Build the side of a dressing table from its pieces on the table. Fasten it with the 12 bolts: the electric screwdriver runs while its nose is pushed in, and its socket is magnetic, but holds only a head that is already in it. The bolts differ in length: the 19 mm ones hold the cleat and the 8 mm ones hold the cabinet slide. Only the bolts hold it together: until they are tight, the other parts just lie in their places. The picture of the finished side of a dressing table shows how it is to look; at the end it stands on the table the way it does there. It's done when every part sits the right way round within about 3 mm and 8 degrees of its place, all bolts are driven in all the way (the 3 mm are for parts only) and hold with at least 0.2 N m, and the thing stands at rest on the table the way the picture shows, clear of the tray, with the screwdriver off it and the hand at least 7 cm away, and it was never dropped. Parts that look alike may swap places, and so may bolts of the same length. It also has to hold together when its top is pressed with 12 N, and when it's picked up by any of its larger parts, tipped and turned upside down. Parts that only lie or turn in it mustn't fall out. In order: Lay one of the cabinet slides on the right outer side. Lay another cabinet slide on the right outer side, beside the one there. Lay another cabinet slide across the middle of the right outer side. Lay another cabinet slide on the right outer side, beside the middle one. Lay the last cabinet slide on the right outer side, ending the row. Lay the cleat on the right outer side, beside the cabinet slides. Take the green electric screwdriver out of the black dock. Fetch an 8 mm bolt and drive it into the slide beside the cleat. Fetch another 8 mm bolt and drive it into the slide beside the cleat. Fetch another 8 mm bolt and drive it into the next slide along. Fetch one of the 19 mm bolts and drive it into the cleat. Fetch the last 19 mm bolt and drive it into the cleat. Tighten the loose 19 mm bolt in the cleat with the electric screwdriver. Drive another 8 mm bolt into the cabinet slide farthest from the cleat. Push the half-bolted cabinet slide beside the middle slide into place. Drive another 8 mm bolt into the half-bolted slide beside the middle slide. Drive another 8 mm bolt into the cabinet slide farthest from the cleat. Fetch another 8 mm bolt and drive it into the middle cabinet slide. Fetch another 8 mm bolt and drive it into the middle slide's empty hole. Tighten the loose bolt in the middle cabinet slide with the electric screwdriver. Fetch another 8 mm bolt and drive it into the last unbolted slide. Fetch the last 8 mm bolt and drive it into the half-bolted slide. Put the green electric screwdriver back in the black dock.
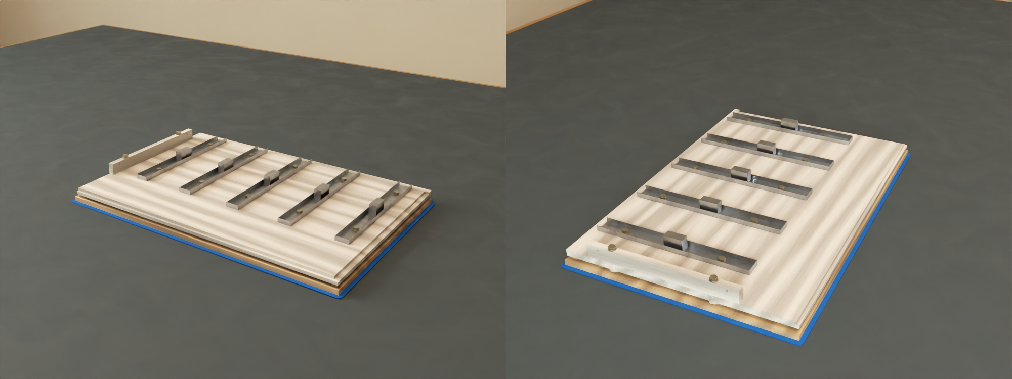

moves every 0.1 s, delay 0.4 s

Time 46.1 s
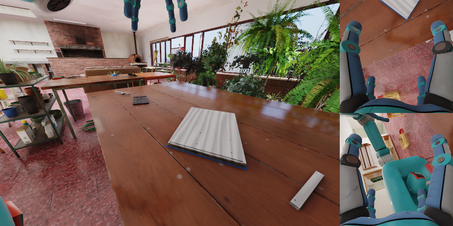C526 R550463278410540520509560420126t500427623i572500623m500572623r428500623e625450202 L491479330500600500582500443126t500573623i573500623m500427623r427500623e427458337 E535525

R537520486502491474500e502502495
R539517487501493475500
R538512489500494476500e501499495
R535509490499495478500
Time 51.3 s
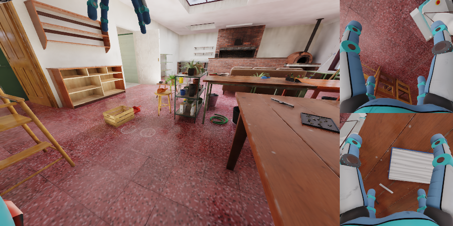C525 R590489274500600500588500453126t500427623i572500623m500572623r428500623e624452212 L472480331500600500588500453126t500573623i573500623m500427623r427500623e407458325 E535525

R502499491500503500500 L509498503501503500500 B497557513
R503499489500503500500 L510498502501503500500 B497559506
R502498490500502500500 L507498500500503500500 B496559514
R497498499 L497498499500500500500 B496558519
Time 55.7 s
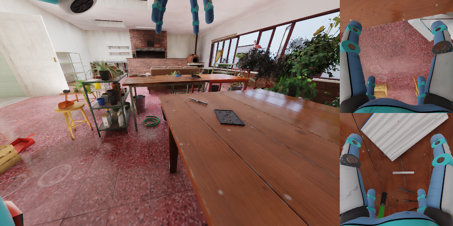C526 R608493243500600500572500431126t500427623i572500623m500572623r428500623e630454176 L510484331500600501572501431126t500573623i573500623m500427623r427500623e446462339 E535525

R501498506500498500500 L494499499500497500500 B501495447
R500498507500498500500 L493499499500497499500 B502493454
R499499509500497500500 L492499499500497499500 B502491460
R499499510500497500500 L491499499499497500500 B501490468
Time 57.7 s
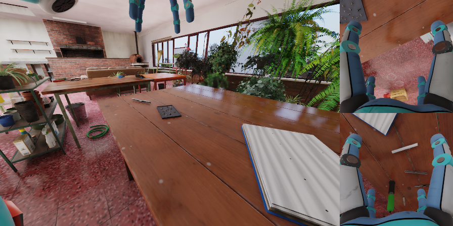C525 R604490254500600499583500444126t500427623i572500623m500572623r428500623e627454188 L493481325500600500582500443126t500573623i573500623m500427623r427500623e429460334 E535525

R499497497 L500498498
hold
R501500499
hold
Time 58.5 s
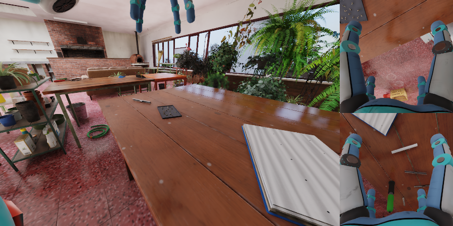C525 R604491254500600499583500444126t500427623i572500623m500572623r428500623e627454187 L493482325500600500582500443126t500573623i573500623m500427623r427500623e429460334 E535525

L499498499
hold
R499498500 L498499499
hold
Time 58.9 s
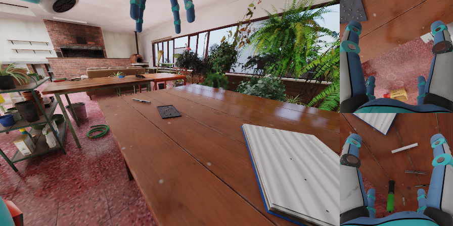C525 R604490253500600499583500444126t500427623i572500623m500572623r428500623e627454187 L493481325500600500582500443126t500573623i573500623m500427623r427500623e429460334 E535525

hold
hold
hold
B505500500
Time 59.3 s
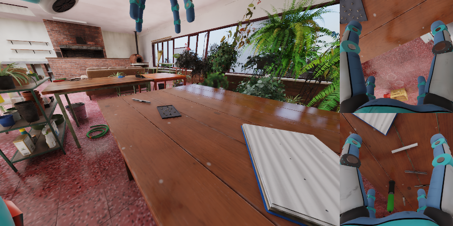C525 R604490254500600499583500444126t500427623i572500623m500572623r428500623e627454188 L493481325500600500582500443126t500573623i573500623m500427623r427500623e429460334 E535525

B516500500
B523500502
R501501504 L500499502 B519500506
R497498503500499500500 L495498499500499500500
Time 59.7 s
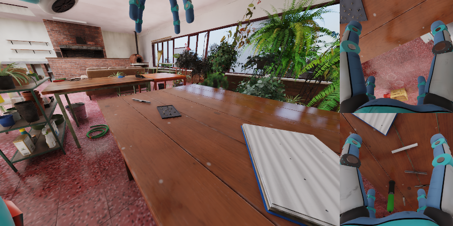C525 R604490254500600499583500444126t500427623i572500623m500572623r428500623e627454188 L493482325500600500582500443126t500573623i573500623m500427623r427500623e428460334 E535525

R495496499 L493496495
R497497496 L497497496
R502500497500501500500 L504499501500501500500
R503500498 L505500502
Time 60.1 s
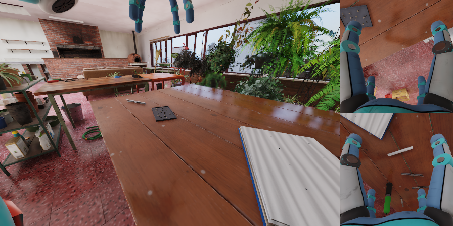C526 R606490257500600499582500443126t500427623i572500623m500572623r428500623e628453190 L495481328500600499582500443126t500573623i573500623m500427623r427500623e429459337 E535525

L501498499
R498497497
hold
hold
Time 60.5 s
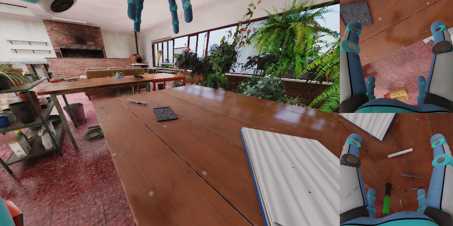C525 R605490256500600499582500443126t500427623i572500623m500572623r428500623e628453190 L494481328500600500582500443126t500573623i573500623m500427623r427500623e430459337 E535525

hold
hold
E498500
E485500
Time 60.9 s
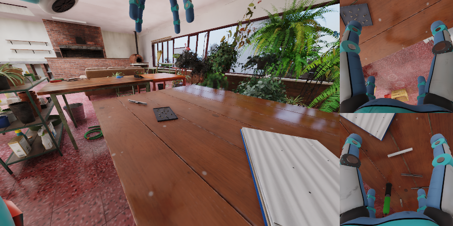C525 R605490256500600499582500443126t500427623i572500623m500572623r428500623e628453189 L494481328500600500582500442126t500573623i573500623m500427623r427500623e430459337 E535525

E461500
E431500
E400500
E375500
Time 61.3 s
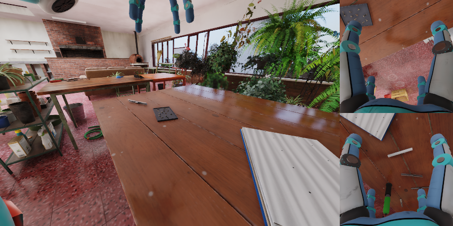C525 R605490256500600499582500443126t500427623i572500623m500572623r428500623e628453189 L494481328500600500582500442126t500573623i573500623m500427623r427500623e430459337 E535525

E356500
E347500
E346500
E356500
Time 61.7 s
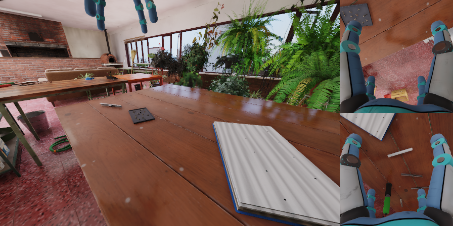C525 R595489280500600499592500460126t500427623i572500623m500572623r428500623e630452219 L473480329500600500591500459126t500573623i573500623m500427623r427500623e408459326 E521525

E375500
E401500
E433500
hold
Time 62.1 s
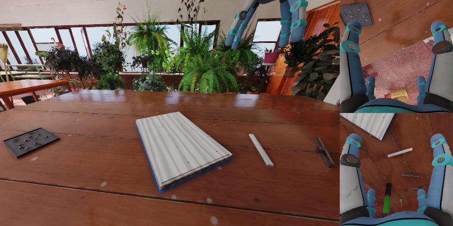C525 R553488330501600500598500522126t500427623i572500623m500572623r428500623e617451302 L425479298500600500598500521126t500573623i573500623m500427623r427500623e375457257 E483525

hold
hold
hold
hold
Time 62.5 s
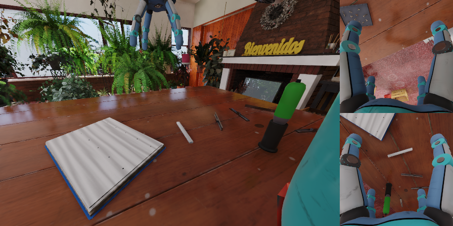C525 R493491331501600500573500568126t500427623i572500623m500572623r428500623e562454340 L399482238500600500573500568126t500573623i573500623m500427623r427500623e377460177 E456525

hold
hold
hold
hold
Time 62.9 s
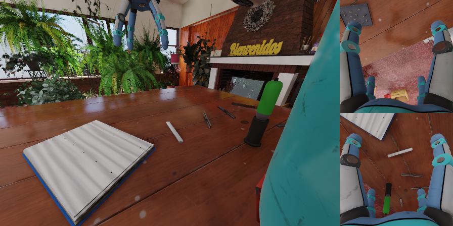C525 R480493336501600500566500575126t500427623i572500623m500572623r428500623e548456351 L395484235500600500567500574126t500573623i573500623m500427623r427500623e378462172 E453525

hold
hold
Rt500501500i499500500m500499500r501500500
R506501502500504500500t500509500i491500500m500491500r509500500
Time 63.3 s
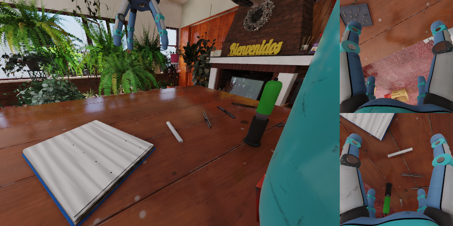C525 R480493336501600500566500575126t500427623i572500623m500572623r428500623e548456351 L395484235500600500567500574126t500573623i573500623m500427623r427500623e378462172 E453525

R515505507500510500500t500512500i488500500m500488500r512500500
R526509513500517500500t500511500i489500500m500489500r511500500
R534512517500523500500t500508499i490500499m500490499r510500499 L501498499
R540514520500527500500t500506500i489500500m500489500r511500500
